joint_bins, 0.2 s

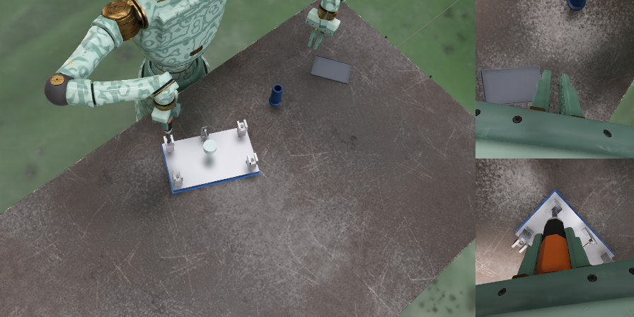R joints 117 72 -101 131 132 -109 61, 379 -298 215, 1 0 -100, -54 84 -1, 30. L joints 72 83 -69 118 -103 79 -65, 425 333 153, 12 -38 -92, -95 -31 0, 13. Torso joints 273. Base. Camera 1129 -754 1795, -29 31 -90, 65 76 6

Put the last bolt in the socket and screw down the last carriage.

126 128 128 129 124 130 127 1 128 128 128 128 128 128 128 29 128 128 128 128
